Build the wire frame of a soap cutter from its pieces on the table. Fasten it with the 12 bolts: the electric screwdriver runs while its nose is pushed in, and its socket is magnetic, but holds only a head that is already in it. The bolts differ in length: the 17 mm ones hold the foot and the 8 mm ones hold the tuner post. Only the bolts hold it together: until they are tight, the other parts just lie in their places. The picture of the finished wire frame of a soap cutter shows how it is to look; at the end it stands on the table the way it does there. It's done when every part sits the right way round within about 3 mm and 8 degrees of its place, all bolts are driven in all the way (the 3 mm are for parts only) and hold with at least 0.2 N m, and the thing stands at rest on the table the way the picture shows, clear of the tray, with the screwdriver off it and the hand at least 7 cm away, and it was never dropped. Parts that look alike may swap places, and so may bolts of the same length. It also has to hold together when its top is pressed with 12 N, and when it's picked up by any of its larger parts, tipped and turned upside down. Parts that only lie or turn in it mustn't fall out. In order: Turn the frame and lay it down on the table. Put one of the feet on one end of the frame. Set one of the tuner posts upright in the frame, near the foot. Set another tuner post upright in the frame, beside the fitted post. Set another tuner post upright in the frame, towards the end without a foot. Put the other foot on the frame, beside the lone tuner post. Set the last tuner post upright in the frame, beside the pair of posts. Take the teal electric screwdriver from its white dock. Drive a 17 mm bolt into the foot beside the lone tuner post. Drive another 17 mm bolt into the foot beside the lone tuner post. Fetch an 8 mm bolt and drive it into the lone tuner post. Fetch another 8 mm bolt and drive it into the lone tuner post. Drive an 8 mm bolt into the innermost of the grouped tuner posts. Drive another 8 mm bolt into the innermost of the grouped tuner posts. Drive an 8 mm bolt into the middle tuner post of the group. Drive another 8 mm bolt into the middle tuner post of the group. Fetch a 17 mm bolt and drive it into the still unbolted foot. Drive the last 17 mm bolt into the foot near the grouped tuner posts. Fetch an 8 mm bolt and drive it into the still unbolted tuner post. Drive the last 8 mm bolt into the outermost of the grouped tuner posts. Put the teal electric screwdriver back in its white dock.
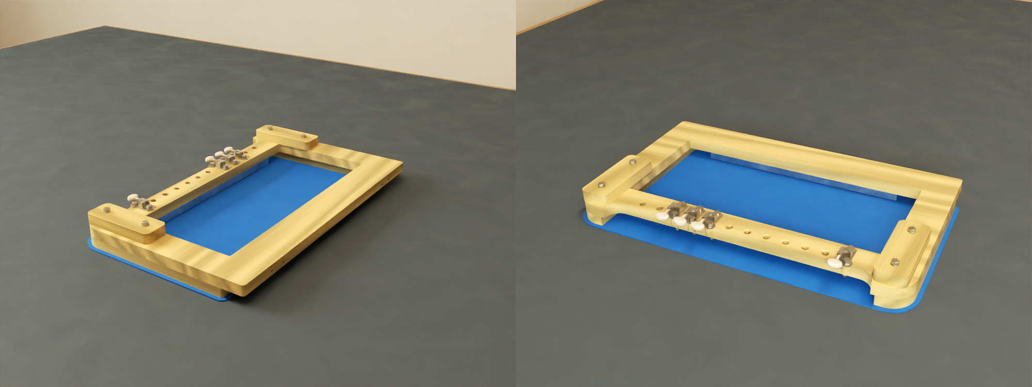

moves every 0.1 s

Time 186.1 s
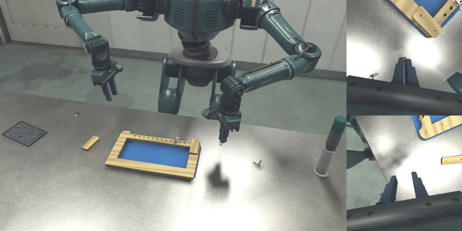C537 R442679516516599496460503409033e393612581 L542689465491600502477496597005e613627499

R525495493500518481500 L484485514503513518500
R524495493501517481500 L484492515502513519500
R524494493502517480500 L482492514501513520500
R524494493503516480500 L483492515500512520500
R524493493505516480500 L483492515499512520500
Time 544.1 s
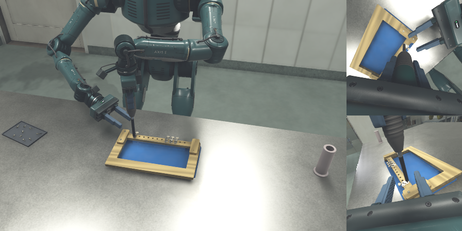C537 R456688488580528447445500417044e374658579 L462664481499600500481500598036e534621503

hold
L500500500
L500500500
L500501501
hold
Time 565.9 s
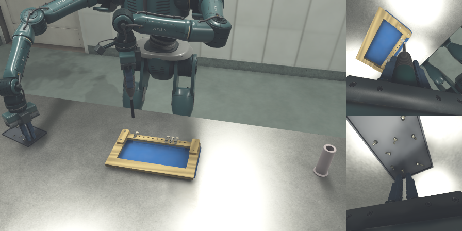C537 R364704482516598486567500574009e364618557 L463646486500600500481500598036e535605501

R500500499490499490500
R500501500492499492500
R500502500495500495500
R501503500498500498500
R500504500
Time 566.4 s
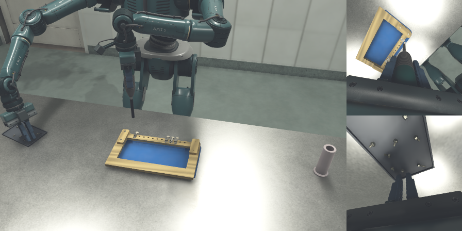C537 R364705482528593475567500575009e361621562 L463646486500600500481500598036e535605501

R500503500
R500502500
hold
R500500500500500500503
R500499500500500500503
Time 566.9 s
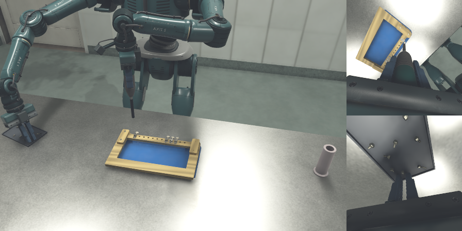C537 R364706482528593475566500575009e362622561 L463646486500600500481500598036e535605501

R500499500500500500503
R500500500500500500495
hold
hold
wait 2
R500500501
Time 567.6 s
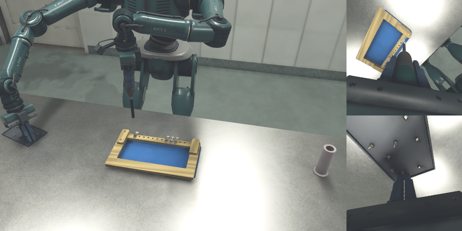C537 R364706482528593475566500575004e362622561 L463646486500600500481500598036e535605501

R498500502
R497500502501500501500
R498500502503500503500
R499500501505500506500
R499501501508500509500
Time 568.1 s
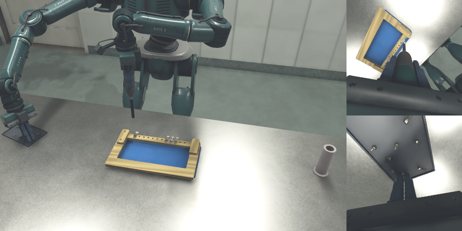C537 R363706482523595479567500575004e362621560 L463646486500600500481500598036e535605501

R499501502510500510500
R498501502510500511500
R498501502510500511500
R499500501508500509500
R499500501506500507500
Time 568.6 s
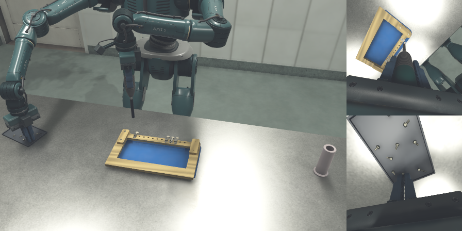C537 R362707483506600495567500575004e368618552 L463646486500600500481500598036e535605501

R499501501
R500502501
hold
hold
R500500500500500500495
hold
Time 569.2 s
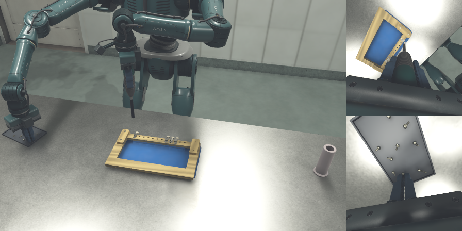C537 R362707483502600499567500575004e370618551 L463646486500600500481500598036e535605501

hold
hold
hold
hold
hold
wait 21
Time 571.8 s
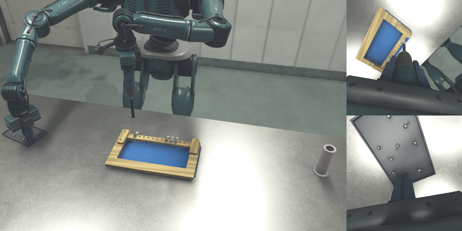C537 R362707483502600499567500575002e370618551 L463646486500600500481500598036e535605501

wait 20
R500499500
R501493500
R501485500500499500500
R503475501499495499500
R508471501498491497500
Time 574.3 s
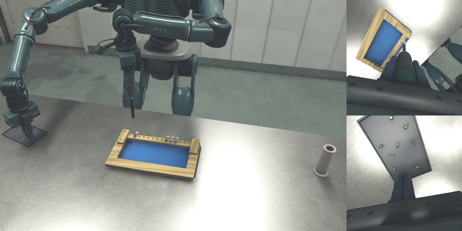C537 R363701483502600498564500577002e367614552 L463646486500600500481500598036e535605501

R516480501496484495500
R523492501494477493500
R528499502491471492500
R531499502489469492500
R533499502487468493500
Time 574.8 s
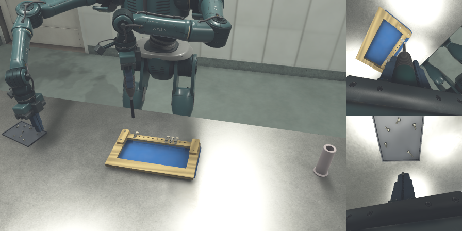C537 R375695484517598489525506597002e361612559 L463646486500600500481500598036e535605501

R533499502486468494500
R533499502485468494500
R533498502484468495500
R534498502482469496500
R534498503481470497500e496506510
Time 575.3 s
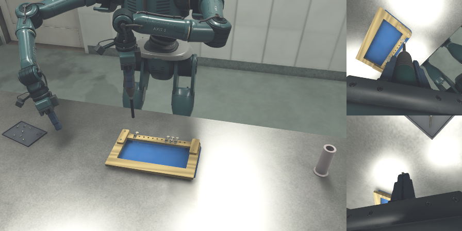C537 R392694484535591479474531591002e357616566 L463646486500600500481500598036e535605501

R533497503480471498500
R532497502478472498500
R532498502477472499500
R532497503476473500500
R532497503475474501500
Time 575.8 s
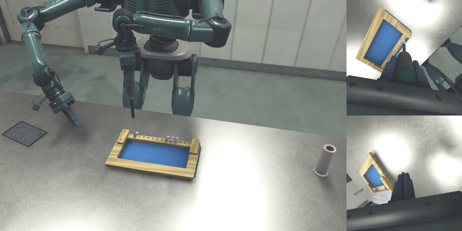C537 R412692486554578467434563541002e356622570 L463646486500600500481500598036e535605501

R531497503474476502500
R531497503473477502500 L500499500500497500500
R532497503472478503500 L500499500500494500500
R532497503471479504500 L500499500500489500500
R532496503470480504500 L500499500500483500500
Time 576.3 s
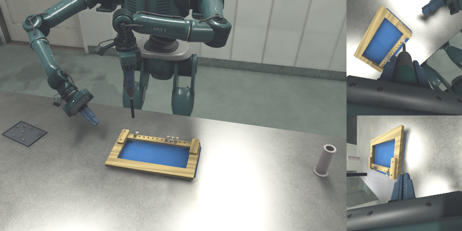C537 R430690488567561457427564476002e358632574 L463646486500600500472500596036e535605501

R532496503469482504500 L500499500500476500500
R532496503468483505500 L500499500500471500500
R531496503468485506500 L500499500500469500500
R530496503469486506500 L500499500500468500500
R529497503470488506500 L500499500500469500500
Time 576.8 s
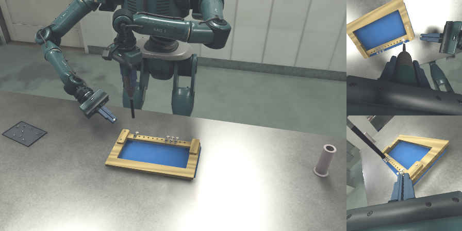C537 R447688491577539450438528427002e366648580 L463646486500600500427500569036e534607501

R527497501474491505500 L500500500500473500500
R528498495481494504500 L500500500500478500500e501497500
R529499489488497502500 L500500500500483500500e502492499
R524499488494499501500e513507484 L500502500500490500500
R516499491 L500504500500496500500
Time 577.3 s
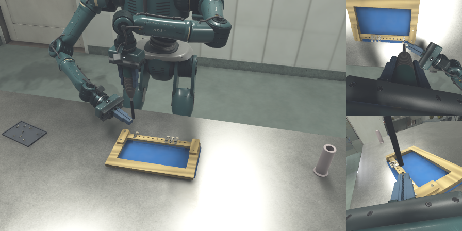C537 R462688488580528447445500417002e376659578 L463647486500600500407500537036e535605501

R507498495 L500501500
R502501500
R500499500
hold
hold
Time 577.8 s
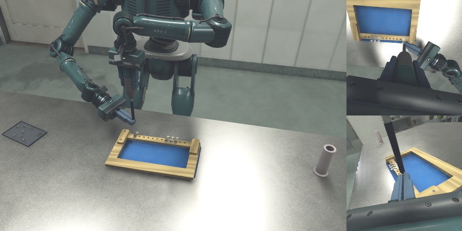C537 R464687487580528447445500417002e377658576 L463648486500600500407500537036e535605501

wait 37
L500500500
L500501500
hold
L500500500
L500500500
